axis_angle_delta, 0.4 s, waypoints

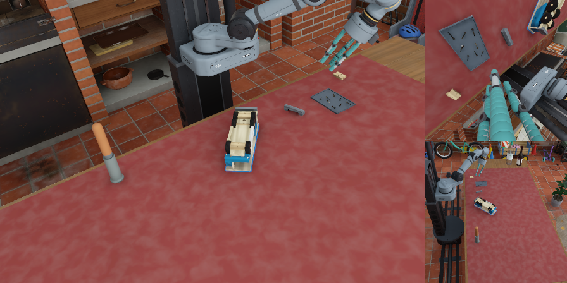R 413 322 143, -37 -44 -82, 40 -87 29, 37. Base. Camera 1434 -618 906, -72 29 -63, 47 88 -13

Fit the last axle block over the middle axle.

position: 0.0 -0.1 0.0; rotation: 0.88 -0.48 0.00 0.5; gripper: 3.6
base: -0.1 2.3 -0.1
